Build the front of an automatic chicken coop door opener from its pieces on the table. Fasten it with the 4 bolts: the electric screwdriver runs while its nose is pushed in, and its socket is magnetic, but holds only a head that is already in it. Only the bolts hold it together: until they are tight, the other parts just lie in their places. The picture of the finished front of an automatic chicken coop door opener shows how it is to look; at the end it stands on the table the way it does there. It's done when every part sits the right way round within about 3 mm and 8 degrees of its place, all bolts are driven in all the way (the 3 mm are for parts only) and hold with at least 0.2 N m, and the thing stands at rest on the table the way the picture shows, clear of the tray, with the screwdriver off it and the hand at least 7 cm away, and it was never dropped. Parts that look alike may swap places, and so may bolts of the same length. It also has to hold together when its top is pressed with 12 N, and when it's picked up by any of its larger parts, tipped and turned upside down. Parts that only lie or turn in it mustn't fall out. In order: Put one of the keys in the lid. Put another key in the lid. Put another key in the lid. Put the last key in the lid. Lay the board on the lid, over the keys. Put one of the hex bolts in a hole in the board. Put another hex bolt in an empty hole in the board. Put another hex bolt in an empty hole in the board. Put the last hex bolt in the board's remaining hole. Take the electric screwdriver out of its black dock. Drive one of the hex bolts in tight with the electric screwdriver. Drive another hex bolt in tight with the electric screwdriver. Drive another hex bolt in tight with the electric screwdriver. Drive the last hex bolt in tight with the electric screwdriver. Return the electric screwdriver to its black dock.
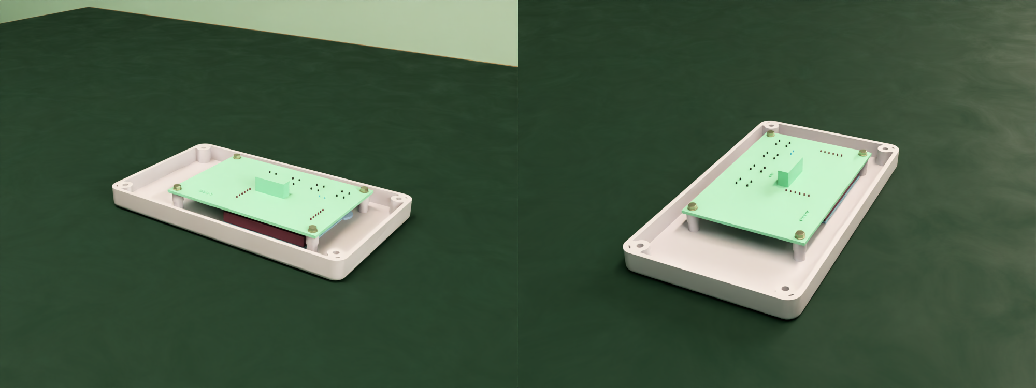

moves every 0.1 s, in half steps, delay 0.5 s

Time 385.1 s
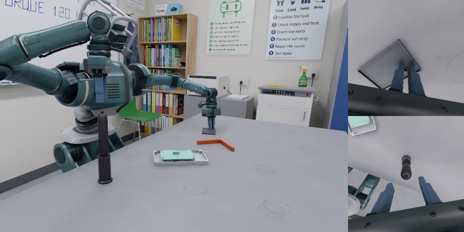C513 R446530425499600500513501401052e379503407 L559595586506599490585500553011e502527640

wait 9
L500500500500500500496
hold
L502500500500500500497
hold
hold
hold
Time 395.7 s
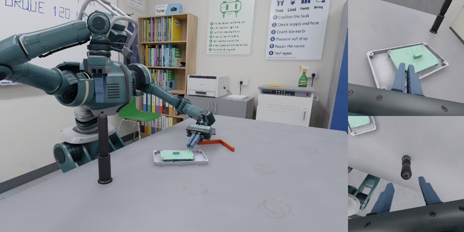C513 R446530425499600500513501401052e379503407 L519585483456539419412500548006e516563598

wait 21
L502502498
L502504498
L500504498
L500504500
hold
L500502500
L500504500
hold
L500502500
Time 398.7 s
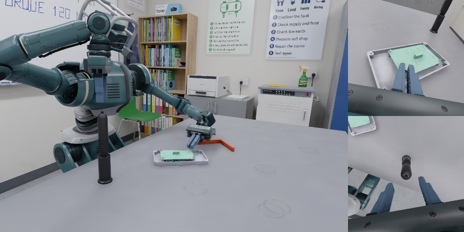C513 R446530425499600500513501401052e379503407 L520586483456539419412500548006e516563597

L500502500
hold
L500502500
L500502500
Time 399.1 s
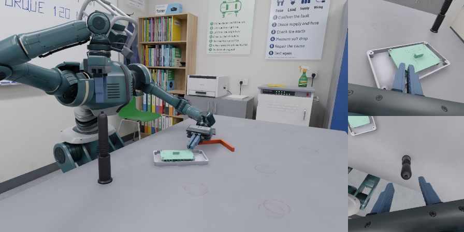C513 R446530425499600500513501401052e379503407 L520587483456539419412500548006e516564597

hold
L500502500
L500502500
L500504500
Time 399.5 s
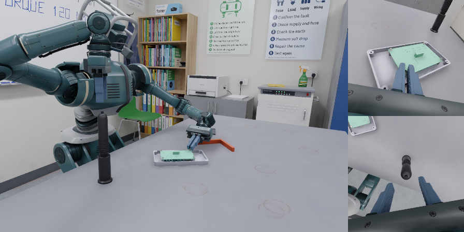C513 R446530425499600500513501401052e379503407 L520587483456539419412500548006e516564597

hold
hold
L500502500
hold
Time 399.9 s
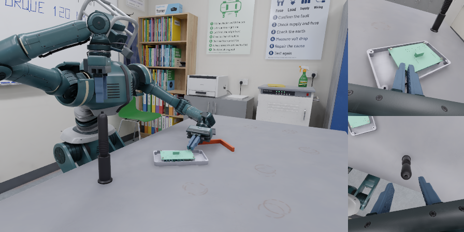C513 R446530425499600500513501401052e379503407 L520587483456539419412500548006e516564597

hold
hold
L500500500
hold
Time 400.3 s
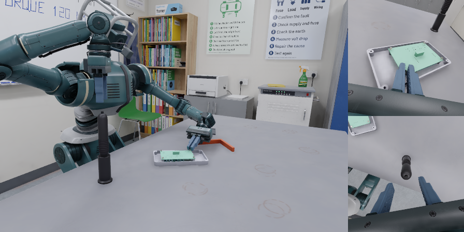C513 R446530425499600500513501401052e379503407 L520588483456538419412500548006e515564597

hold
hold
hold
hold
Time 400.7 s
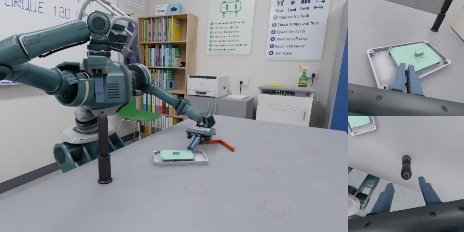C513 R446530425499600500513501401052e379503407 L520588483456538419412500548006e515564597

hold
hold
hold
hold
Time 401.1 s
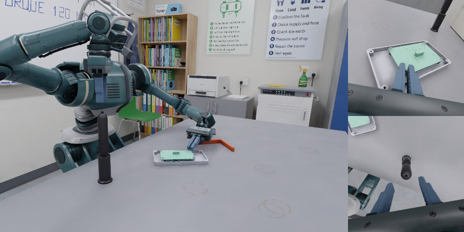C513 R446530425499600500513501401052e379503407 L520588483456539419412500548006e515564597

hold
hold
hold
hold
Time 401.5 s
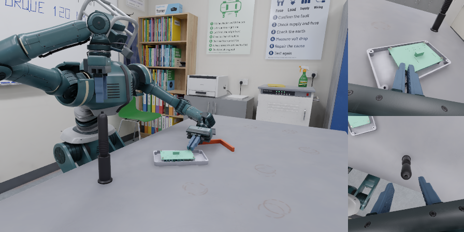C513 R446530425499600500513501401052e379503407 L520588483456539419412500548006e515564597

hold
hold
hold
hold
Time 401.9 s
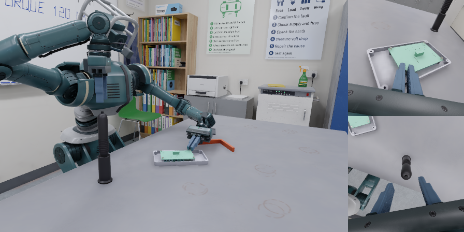C513 R446530425499600500513501401052e379503407 L520588483456539419412500548006e515564597

hold
hold
hold
hold
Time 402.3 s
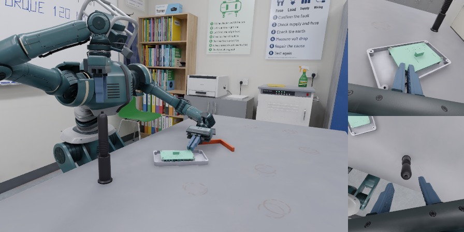C513 R446530425499600500513501401052e379503407 L520588483456539419412500548006e515564597

hold
hold
hold
hold
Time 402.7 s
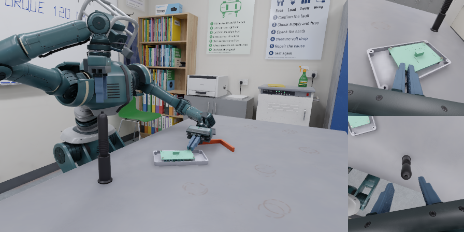C513 R446530425499600500513501401052e379503407 L520588483456539419412500548006e515564597

hold
L502500500
hold
L500500500
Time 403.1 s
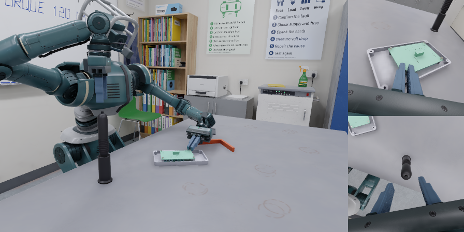C513 R446530425499600500513501401052e379503407 L520588483456539419412500548006e515564597

hold
L498502500
hold
hold
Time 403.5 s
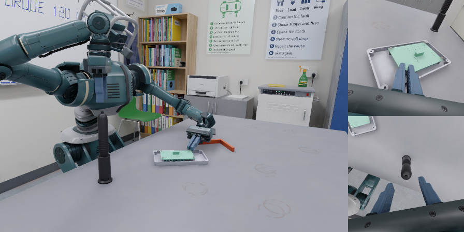C513 R446530425499600500513501401052e379503407 L520588483456538419412500548006e515564597

hold
hold
hold
hold
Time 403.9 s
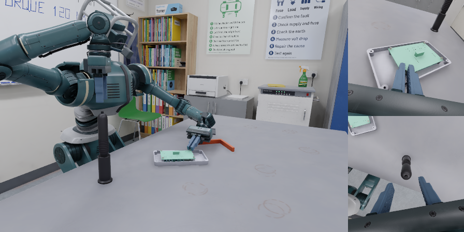C513 R446530425499600500513501401052e379503407 L520588483456538419412500547006e515564597

hold
hold
hold
hold
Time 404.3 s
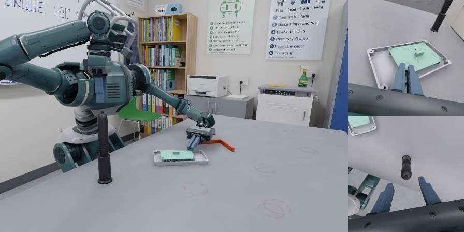C513 R446530425499600500513501401052e379503407 L520588483456538419412500547006e515564597

hold
hold
hold
hold
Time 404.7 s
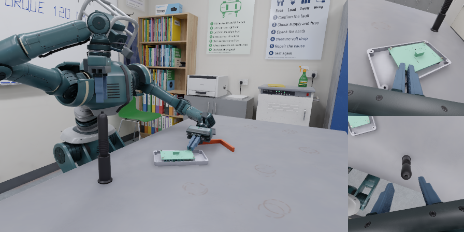C513 R446530425499600500513501401052e379503407 L520588483456538419412500547006e515564597

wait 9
L498502500500500500514
L498502500500500500506
hold
hold
hold
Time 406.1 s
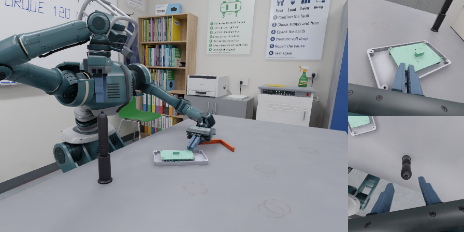C513 R446530425499600500513501401052e379503407 L520588483456538419412500547006e515564597

hold
hold
hold
hold
